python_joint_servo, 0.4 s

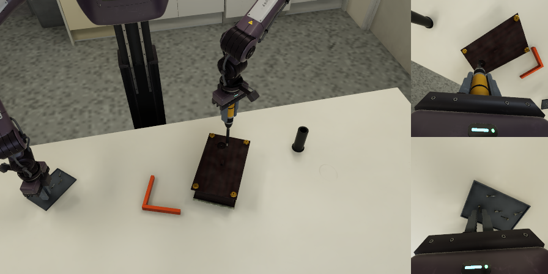R joints 56 52 -106 68 -42 -5 33, 418 -384 27, 0 0 -100, -97 25 0, 11. L joints 87 63 -110 115 -70 -11 -12, 389 268 245, 0 0 -100, 46 -89 0, 30. Torso joints 903. Base. Camera 1161 30 1100, -63 13 -77, 21 98 -1
right.servo_j([0.971, 0.899, -1.857, 1.193, -0.729, -0.084, 0.569])
right.gripper.move(0.011)
left.servo_j([1.518, 1.098, -1.917, 2.008, -1.217, -0.186, -0.213])
left.gripper.move(0.030)
torso.move(0.903)
base.move(0.000, 0.000, 0.000)

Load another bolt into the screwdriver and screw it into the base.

right.servo_j([0.971, 0.900, -1.858, 1.196, -0.730, -0.085, 0.566])
left.servo_j([1.512, 1.102, -1.905, 2.011, -1.226, -0.186, -0.214])
left.gripper.move(0.000)
torso.move(0.901)
